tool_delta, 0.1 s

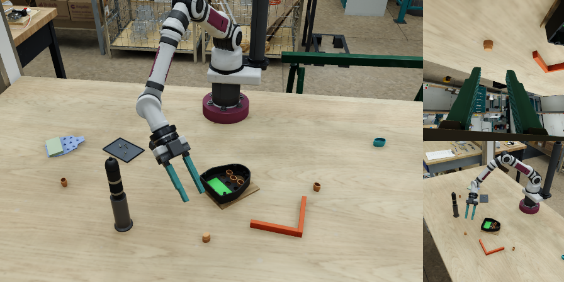R -49 690 711, 44 71 -55, 81 -6 58, 36. Camera 795, 0 60 80, 100 0 0

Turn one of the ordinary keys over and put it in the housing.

R499493551506498499500
